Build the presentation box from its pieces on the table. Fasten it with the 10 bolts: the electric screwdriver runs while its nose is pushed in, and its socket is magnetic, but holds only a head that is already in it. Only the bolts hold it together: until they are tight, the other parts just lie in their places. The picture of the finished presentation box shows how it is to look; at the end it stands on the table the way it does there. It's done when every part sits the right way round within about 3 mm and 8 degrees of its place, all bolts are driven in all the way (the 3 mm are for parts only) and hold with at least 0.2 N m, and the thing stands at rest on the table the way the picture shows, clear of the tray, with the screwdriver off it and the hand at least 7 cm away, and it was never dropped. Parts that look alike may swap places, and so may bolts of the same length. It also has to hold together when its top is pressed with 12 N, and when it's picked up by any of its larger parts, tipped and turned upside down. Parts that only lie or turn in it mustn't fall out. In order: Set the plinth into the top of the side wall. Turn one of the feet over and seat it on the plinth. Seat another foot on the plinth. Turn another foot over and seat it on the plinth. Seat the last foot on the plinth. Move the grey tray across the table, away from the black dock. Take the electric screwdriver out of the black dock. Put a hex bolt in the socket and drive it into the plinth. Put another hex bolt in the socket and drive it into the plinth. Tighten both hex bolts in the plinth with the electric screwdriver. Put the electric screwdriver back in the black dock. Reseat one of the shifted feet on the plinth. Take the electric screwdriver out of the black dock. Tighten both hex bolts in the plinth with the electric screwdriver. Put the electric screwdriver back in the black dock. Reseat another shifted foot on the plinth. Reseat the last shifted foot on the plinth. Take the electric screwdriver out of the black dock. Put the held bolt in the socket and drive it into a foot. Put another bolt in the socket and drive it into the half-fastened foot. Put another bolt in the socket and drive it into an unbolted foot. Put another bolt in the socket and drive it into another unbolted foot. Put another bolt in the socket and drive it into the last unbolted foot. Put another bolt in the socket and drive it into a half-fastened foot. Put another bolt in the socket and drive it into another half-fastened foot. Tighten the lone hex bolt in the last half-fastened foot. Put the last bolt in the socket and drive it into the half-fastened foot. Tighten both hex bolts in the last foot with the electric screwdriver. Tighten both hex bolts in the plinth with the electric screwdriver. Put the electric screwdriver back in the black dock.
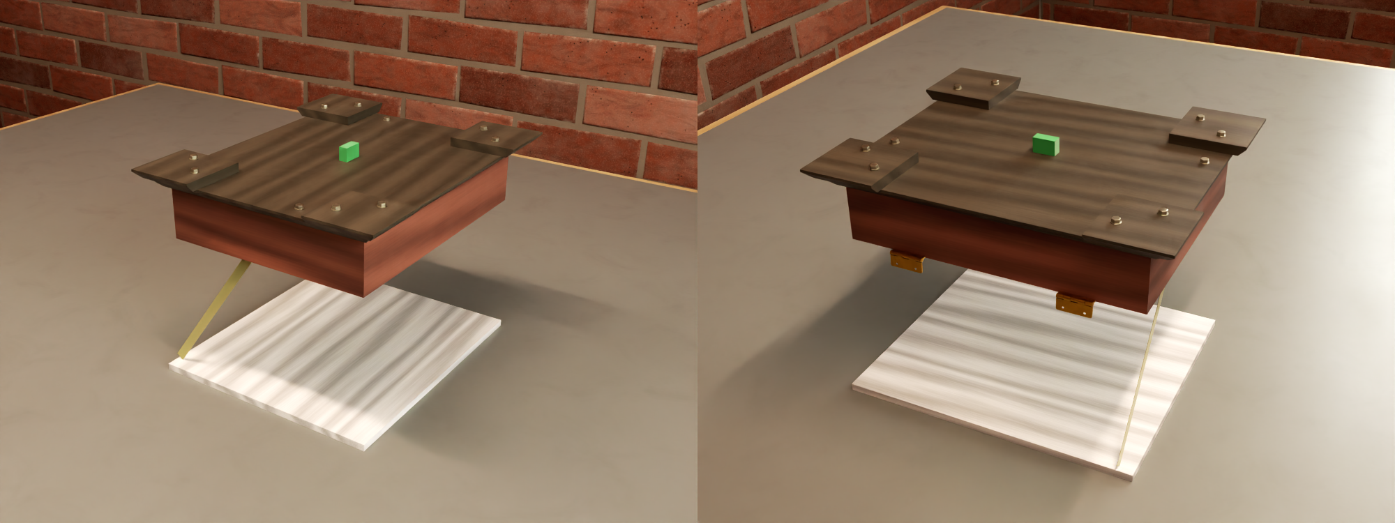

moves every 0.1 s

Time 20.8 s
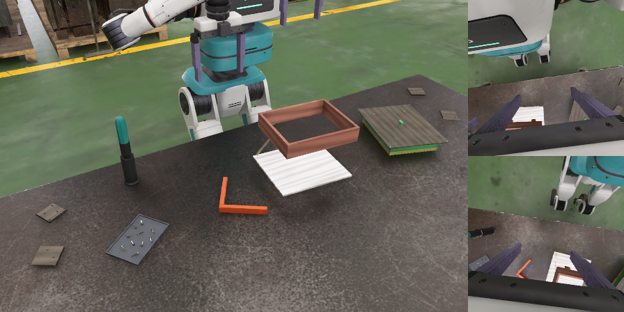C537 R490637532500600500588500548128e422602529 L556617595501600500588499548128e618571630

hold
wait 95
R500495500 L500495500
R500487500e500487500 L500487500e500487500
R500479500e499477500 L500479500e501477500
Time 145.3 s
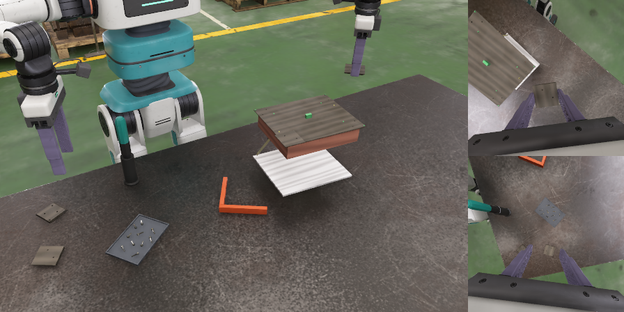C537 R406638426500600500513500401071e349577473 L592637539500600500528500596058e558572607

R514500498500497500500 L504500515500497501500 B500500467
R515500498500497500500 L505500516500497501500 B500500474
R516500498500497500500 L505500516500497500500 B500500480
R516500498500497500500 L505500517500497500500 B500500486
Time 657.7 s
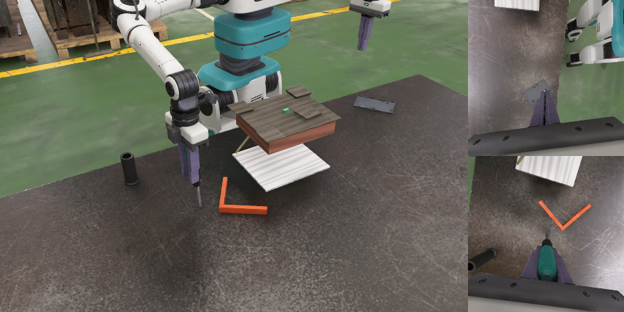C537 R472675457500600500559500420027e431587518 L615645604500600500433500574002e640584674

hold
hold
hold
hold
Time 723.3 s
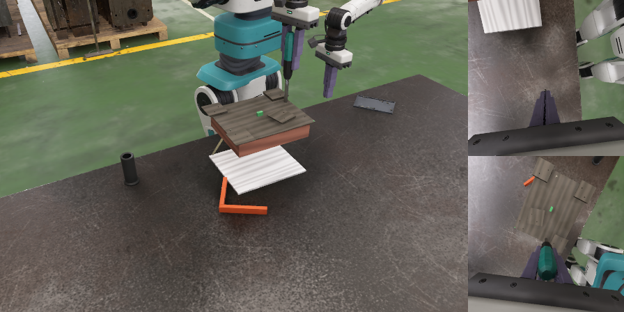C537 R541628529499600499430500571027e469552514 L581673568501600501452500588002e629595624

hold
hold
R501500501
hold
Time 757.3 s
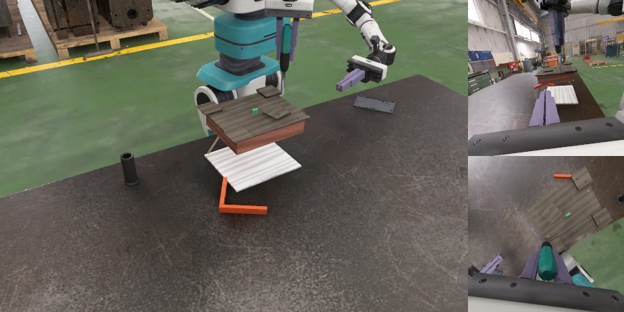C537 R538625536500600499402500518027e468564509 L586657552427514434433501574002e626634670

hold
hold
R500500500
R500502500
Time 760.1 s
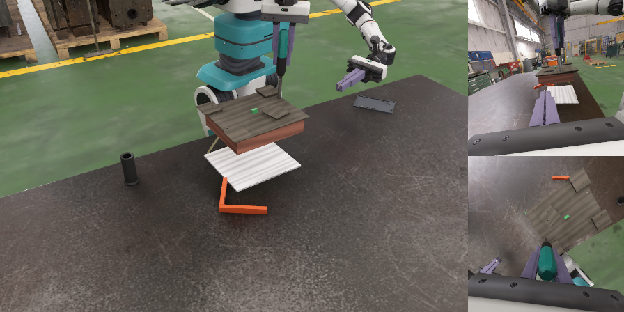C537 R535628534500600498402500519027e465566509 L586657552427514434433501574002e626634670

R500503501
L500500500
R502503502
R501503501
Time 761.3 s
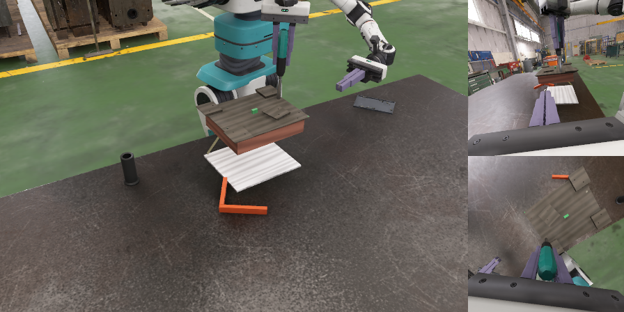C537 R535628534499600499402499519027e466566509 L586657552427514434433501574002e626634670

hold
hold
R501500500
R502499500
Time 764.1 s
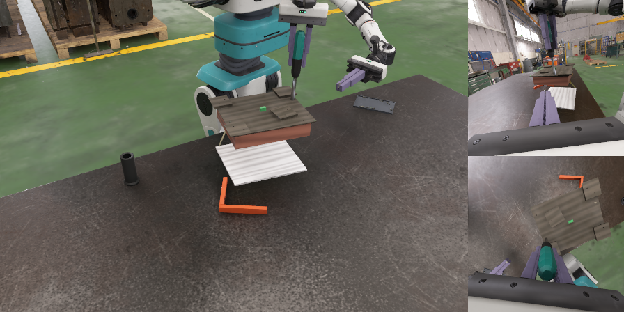C537 R546628532498600501402497518027e477565508 L586657552427514434433501574002e626634670

R508500497
R507501497
R507500497
R508500497
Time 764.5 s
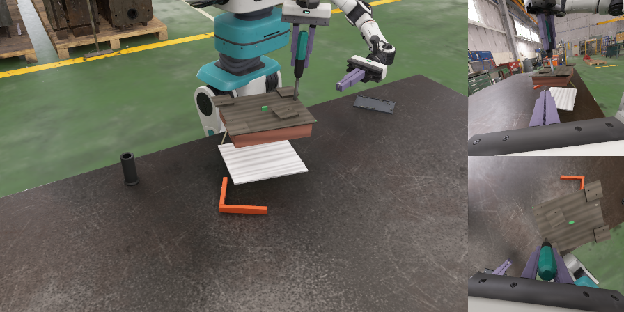C537 R548628532497600501402497518027e479565509 L586657552427514433433501574002e626634670

R508500497
R507500497
R507500497
R507500497
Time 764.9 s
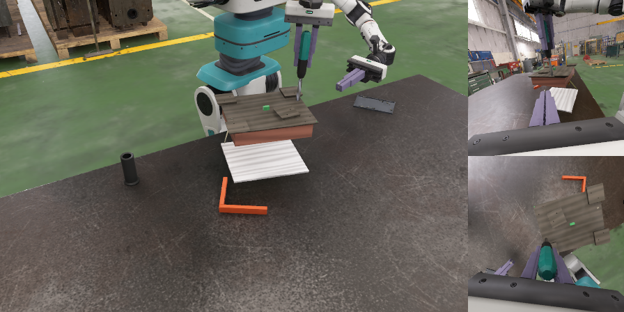C537 R550628531497600501402497518027e480565509 L586657552427514434433501574002e626634670

R508500497
R509499497
R509499497
R508499498
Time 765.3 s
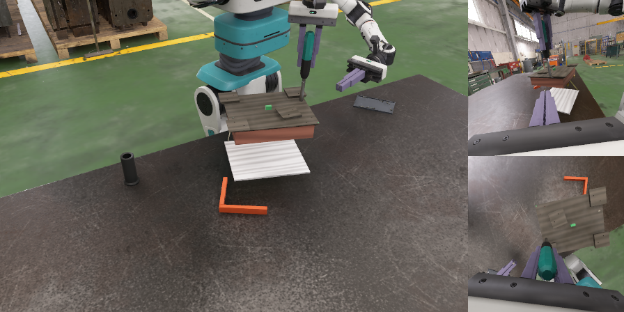C537 R553628530498600500402498518027e483565509 L586657552427514434433501574002e626634670

R507500498
R507500498
R507500497
R508500497e500497501
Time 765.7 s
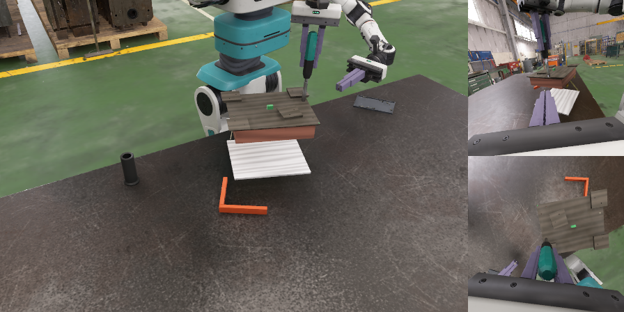C537 R555628530497600500402497518027e484565509 L586657552427514433433501574002e626634670

R508500497
R508501497
hold
hold
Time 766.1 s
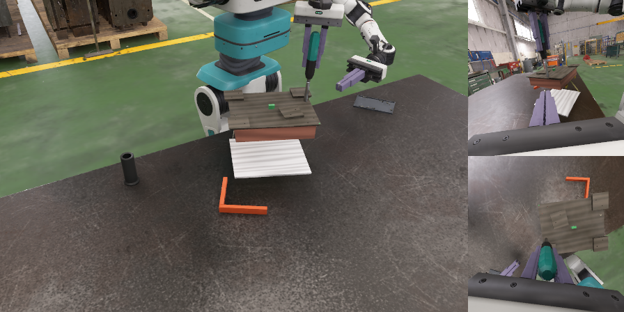C537 R556628530497600501402497518027e486564510 L586657552427514434433501574002e626634670

hold
hold
R503502497
R504501497
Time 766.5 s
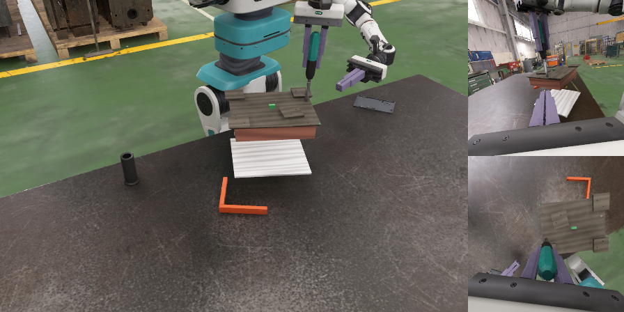C537 R556628530498600501402498518027e486564510 L586657552427514434433501574002e626634670

R506500497
R508500497
R508501497
R507501497
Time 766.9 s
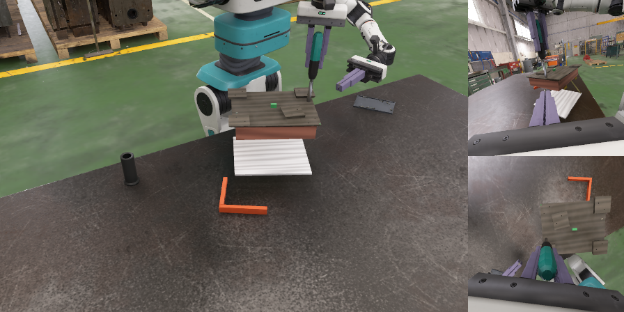C537 R558628529497600501402497518027e487564510 L586657552427514433433501574002e626634670

R507501496
R509500495
R509501495
R507500496
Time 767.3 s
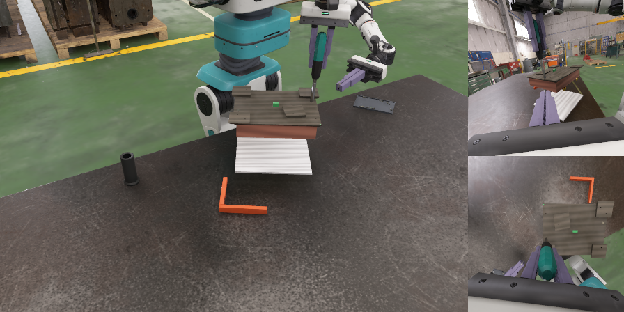C537 R561628529498600502402498518027e489565510 L586657552427514433433501574002e626634670

R507500495
R507500495
R507500496
R507500497
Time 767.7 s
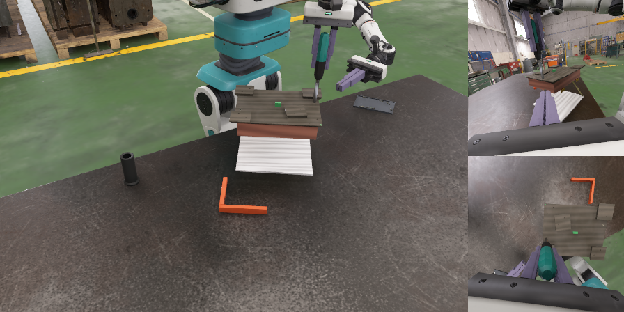C537 R563628528498600501402497518027e491565511 L586657552427514433433501574002e626634670

R507500497
R507500497
R508500497
R508500496
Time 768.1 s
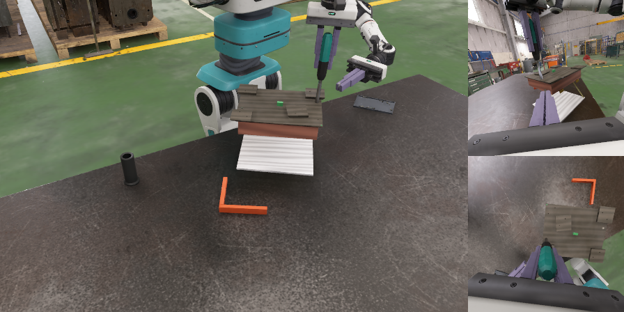C537 R565628528497600501402497518027e493564511 L586657552427514434433501574002e626634670

R508500497
R507500497
R508500497
R507501497
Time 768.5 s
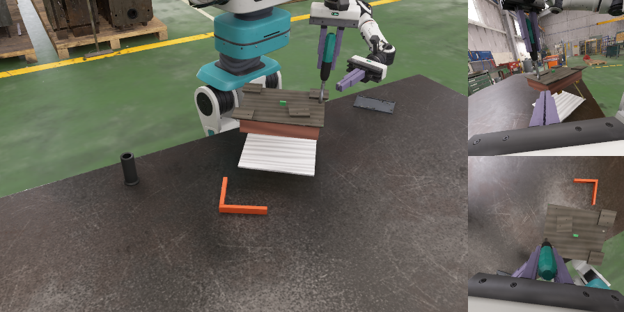C537 R567628527498600501402498518027e495565512 L586657552427514433433501574002e626634670

R507500497
R507500497
R507500497
R506500497
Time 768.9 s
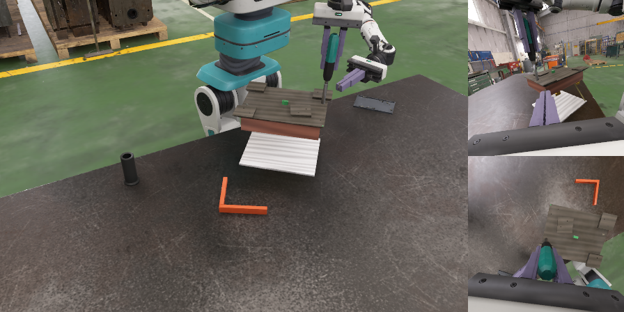C537 R569628526498600501402498518027e497565512 L586657552427514433433501574002e626634670

R507500497
R507500497
R507500497
R507499497
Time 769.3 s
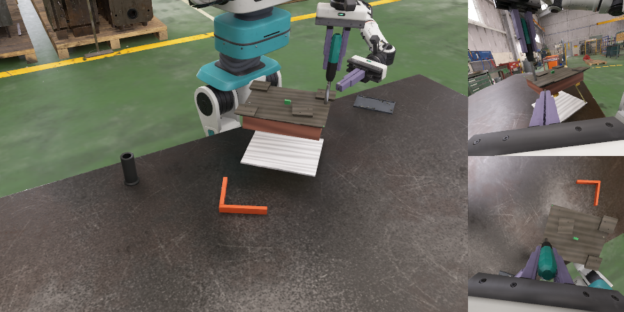C537 R571628526498600500402498518027e498565513 L586657552427514434433501574002e626634670

R508499497
R508499497
R508499497
R507499498499500498490
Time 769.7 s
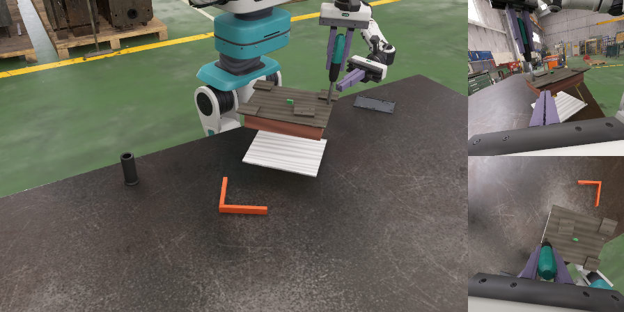C537 R573628525497600501402497518027e501565513 L586657552427514434433501574002e626634670

R508499498499501497490
R507499498499500497490
R506500499499500497490
R506500500
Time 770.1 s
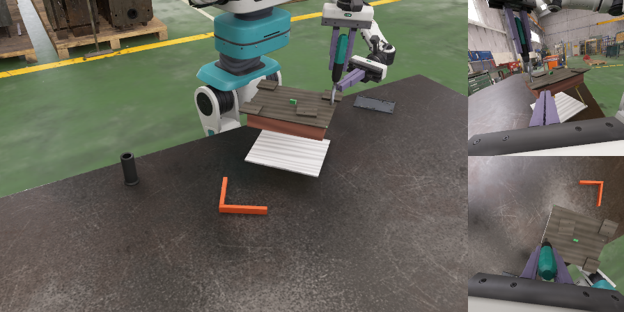C537 R575628525498600500402498519026e502565514 L586657552427514434433501574002e626634670

hold
hold
hold
hold
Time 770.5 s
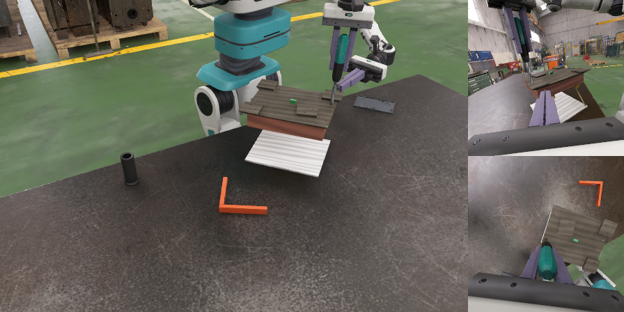C537 R575628525498600500402498519027e503565514 L586657552427514434433501574002e626634670

hold
hold
hold
hold
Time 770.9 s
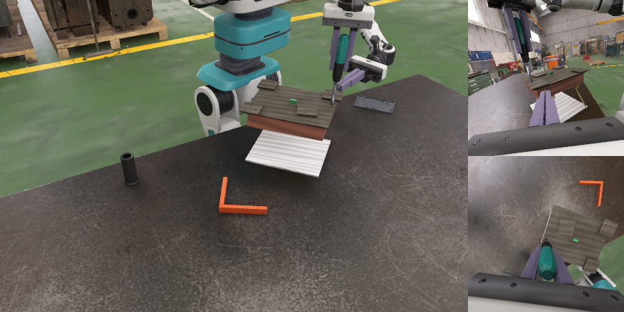C537 R575628525498600500402498519027e503565514 L586657552427514434433501574002e626634670

hold
hold
hold
hold
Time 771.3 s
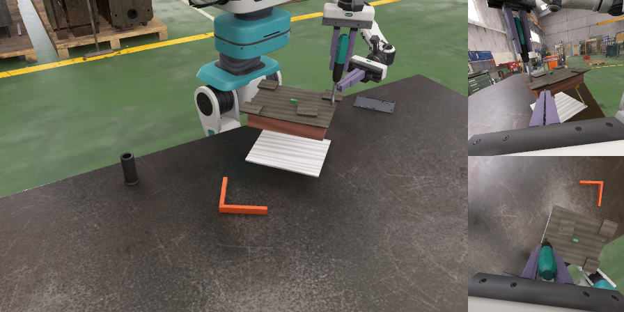C537 R575628525498600500402498519027e503565514 L586657552427514434433501574002e626634670

hold
hold
hold
hold
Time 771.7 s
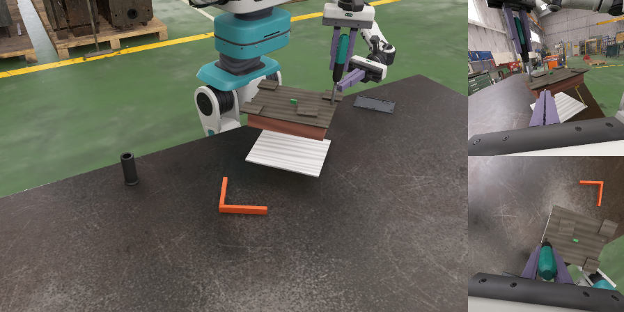C537 R575628525498600500402498519027e503565514 L586657552427514434433501574002e626634670

hold
hold
hold
hold
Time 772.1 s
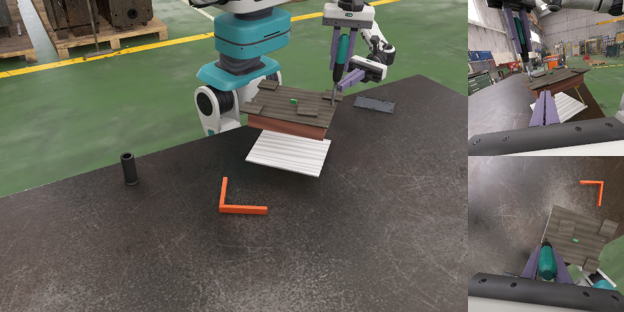C537 R575628525498600500402498519027e503565514 L586657552427514433433501574002e626634670

hold
hold
hold
R502500499499500499490
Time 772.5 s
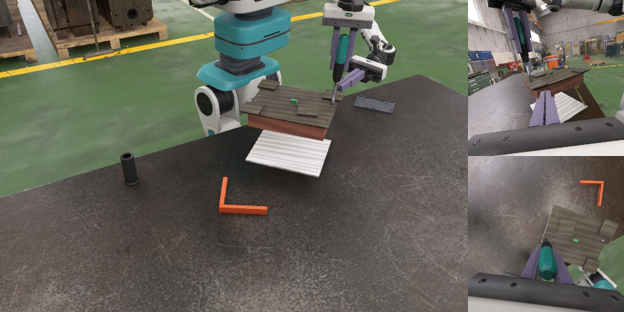C537 R575628525498600500402498519027e502565514 L586657552427514434433501574002e626634670

R501500499499500499490
R501500499500500499490
R501499499500500499490
hold
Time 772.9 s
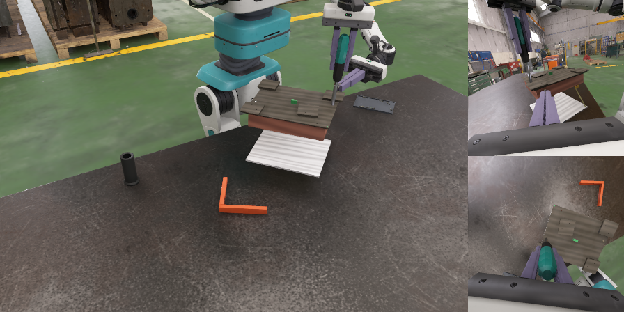C537 R575628525499600500402499519027e502565514 L586657552427514434433501574002e626634670

R501500500
hold
hold
hold
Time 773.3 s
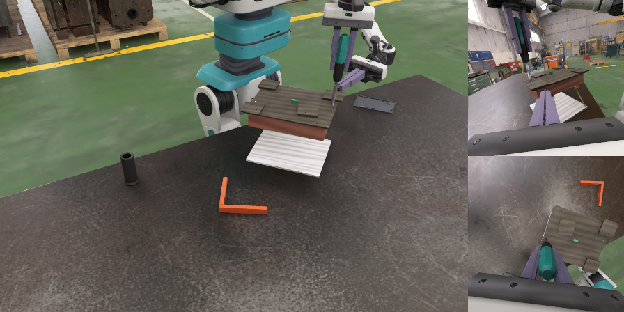C537 R575628525498600500402499519027e503565514 L586657552427514434433501574002e626634670

hold
hold
hold
hold
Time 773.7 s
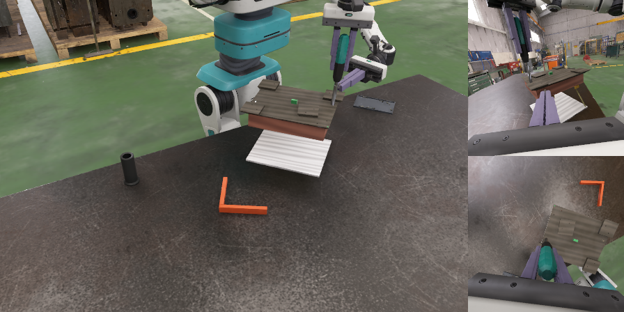C537 R575628525499600500402499519027e502565514 L586657552427514434433501574002e626634670

hold
hold
hold
hold
